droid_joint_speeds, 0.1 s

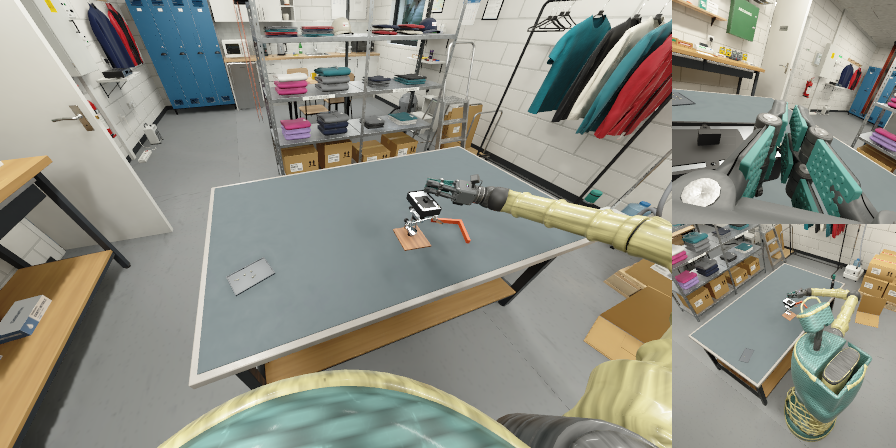R joints 100 78 61 88 20 -54 64, 778 -485 235, 49 87 3, 87 -49 0, 7. Torso joints 594. Base. Head -10 42. Camera 133 -16 689, 73 -13 -67, -17 -99 0

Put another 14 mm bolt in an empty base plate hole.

[0.01, 0.01, 0.00, 0.03, -0.01, 0.02, 0.00, 0.95, 0.000, 0.000, 0.000, 0.00, 0.00, 0.00]
